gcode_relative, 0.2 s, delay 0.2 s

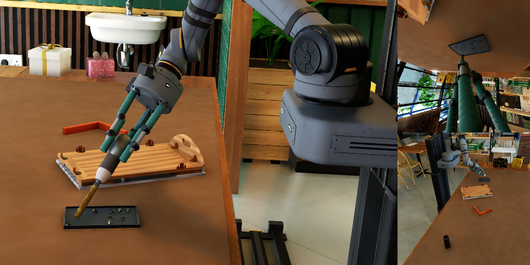R 494 6 120, 43 58 -69, -78 -15 -61, 37. Base. Camera 337 1227 528, -1 -96 -28, -100 -1 6

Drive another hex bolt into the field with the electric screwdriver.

G91 G1 X-5.7 Y-8.4 Z-12.6 A3.7 B-5.0 C0.3 S19.7
